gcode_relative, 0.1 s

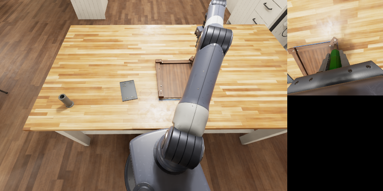R 619 -364 920, 0 0 -100, -6 -100 0, 30. Base. Camera 7 138 1481, 50 -11 -86, -22 -98 0

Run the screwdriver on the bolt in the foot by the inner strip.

G91 G1 X0.2 Y0.7 Z0.1 A0.0 B0.0 C0.0 S0.0
